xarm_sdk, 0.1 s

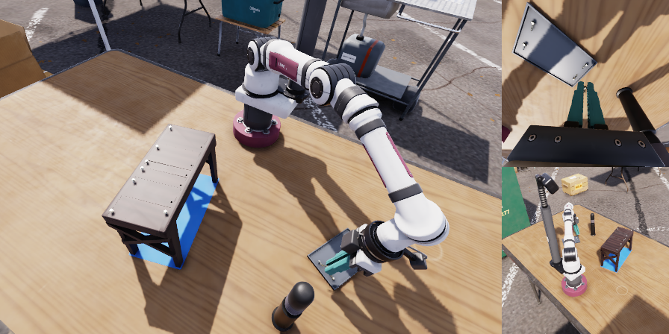R 366 386 61, 7 -24 -97, 99 13 4, 6. Camera 645 293 619, -59 -28 -76, -49 87 7
arm.set_servo_cartesian([366.1, 385.7, 60.9, 177.5, 14.6, 96.9])
arm.set_gripper_position(64)

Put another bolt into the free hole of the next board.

arm.set_servo_cartesian([384.0, 358.6, 81.2, 180.7, 20.3, 113.9])
arm.set_gripper_position(37)
